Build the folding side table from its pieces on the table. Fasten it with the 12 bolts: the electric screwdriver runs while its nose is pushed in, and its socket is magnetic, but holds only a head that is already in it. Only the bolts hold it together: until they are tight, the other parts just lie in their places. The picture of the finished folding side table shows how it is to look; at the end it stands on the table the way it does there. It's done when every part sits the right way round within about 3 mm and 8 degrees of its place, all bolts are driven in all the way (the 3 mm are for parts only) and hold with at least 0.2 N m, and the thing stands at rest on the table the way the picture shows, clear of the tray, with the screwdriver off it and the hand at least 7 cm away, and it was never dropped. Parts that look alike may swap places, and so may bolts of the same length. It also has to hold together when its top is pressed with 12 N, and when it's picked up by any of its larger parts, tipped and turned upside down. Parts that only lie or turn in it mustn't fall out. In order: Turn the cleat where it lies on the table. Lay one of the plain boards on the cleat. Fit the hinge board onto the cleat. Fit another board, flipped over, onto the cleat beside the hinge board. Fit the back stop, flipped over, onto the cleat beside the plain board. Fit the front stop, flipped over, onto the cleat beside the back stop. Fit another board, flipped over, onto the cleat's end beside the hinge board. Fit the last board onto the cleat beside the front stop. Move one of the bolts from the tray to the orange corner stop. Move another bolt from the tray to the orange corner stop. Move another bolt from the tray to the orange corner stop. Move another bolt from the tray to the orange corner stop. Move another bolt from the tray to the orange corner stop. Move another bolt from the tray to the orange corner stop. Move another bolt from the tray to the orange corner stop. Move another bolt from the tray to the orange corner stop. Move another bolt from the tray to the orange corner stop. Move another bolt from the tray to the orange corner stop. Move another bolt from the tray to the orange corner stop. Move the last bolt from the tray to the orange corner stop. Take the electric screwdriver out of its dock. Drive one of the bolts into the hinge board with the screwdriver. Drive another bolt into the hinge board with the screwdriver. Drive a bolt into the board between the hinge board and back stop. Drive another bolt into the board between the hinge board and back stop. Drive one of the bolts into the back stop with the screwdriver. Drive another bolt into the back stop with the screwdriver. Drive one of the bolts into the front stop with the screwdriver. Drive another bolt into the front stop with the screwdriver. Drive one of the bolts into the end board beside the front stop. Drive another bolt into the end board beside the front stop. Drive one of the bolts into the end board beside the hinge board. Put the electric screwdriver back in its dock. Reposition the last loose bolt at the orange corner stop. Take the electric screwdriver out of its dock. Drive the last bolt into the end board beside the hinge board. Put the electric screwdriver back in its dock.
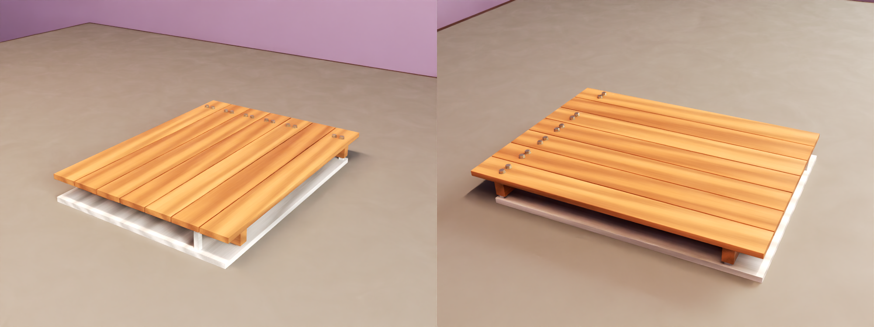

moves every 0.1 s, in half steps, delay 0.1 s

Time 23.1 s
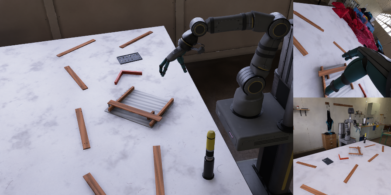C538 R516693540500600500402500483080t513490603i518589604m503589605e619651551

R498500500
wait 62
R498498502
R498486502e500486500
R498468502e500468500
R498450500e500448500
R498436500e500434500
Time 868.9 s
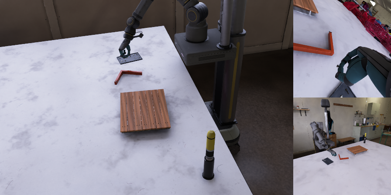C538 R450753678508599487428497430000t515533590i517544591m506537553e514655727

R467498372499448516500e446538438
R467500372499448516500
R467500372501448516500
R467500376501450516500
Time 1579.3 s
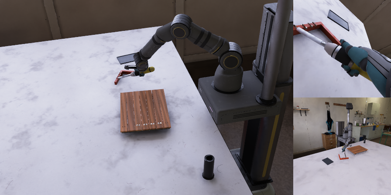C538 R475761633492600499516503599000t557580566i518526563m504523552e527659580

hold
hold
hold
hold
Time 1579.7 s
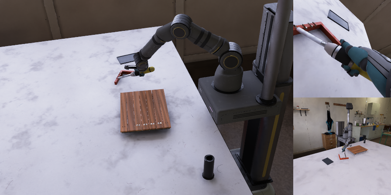C538 R475761633492600499516503599000t557580566i518526563m504523552e527659580

R500496500500498498500
R500498500
hold
R498500498
R500502500
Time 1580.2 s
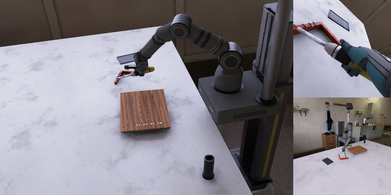C538 R475761633493600498515503599000t557580566i518526563m504523552e527659580

R500502502
R500502502
hold
hold
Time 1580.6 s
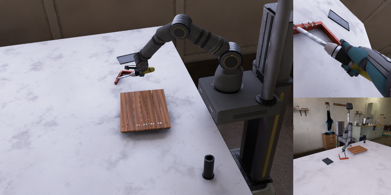C538 R475761633493600498515503599000t557580566i518526563m504523552e527660580

R500502498502500502500
R500514498505500512500
R502526498507500522500
R502536500508500530500
R500536498504500532500
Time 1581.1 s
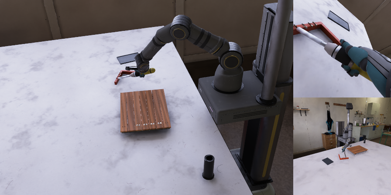C538 R475763633488599501515501599000t557580566i518526563m504523552e527660578

R498526496490502527500
R495514490473506520500
R495504490459508515500
R493498488451508511500
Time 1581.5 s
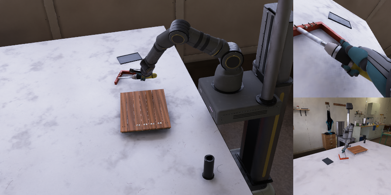C538 R474768632472596496517509598000t557580566i518526563m504523552e526661578

R493494488449508510500
R493492488449508510500
R493490488449508512500
R495488490449506512500
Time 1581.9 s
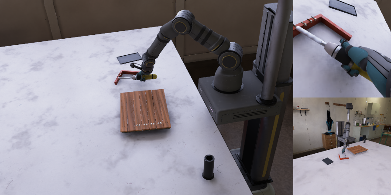C538 R474768630466591476520531593000t557580566i518526563m504523552e531658590

R495488490449506512500
R495486490447506510500
R493484490447508510500
R493484492451506509500
